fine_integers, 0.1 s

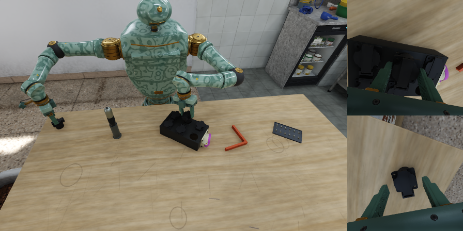R 348 -595 70, 0 0 -100, -86 -51 0, 65. L 449 138 119, 11 15 -98, 59 78 19, 49. Base. Camera 1097 -20 797, -69 9 -72, 12 99 1
34781,-59545,7042,27305,-15474,31,6509,44930,13788,11917,9729,29101,2835,4916,0,0,0

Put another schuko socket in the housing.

34781,-59544,7038,27304,-15473,34,6509,44974,13773,11571,9784,29081,2832,3913,-1,-10,0
